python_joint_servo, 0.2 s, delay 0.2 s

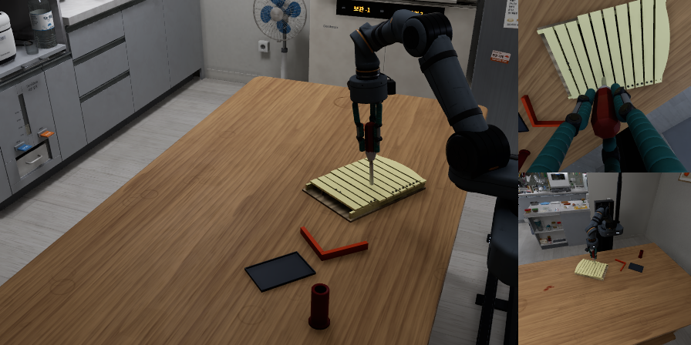R joints 3 38 37 79 -27 84 118, 504 -273 169, -12 5 -99, -4 -100 -5, 32. Torso joints 710. Base. Camera 192 1249 945, 34 -80 -49, -92 -39 -2
arm.servo_j([0.054, 0.658, 0.649, 1.386, -0.463, 1.458, 2.067])
arm.gripper.move(0.032)
torso.move(0.710)
base.move(0.000, 0.000, 0.000)

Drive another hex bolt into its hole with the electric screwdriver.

arm.servo_j([-0.108, 0.705, 0.601, 1.464, -0.384, 1.288, 2.240])
arm.gripper.move(0.020)
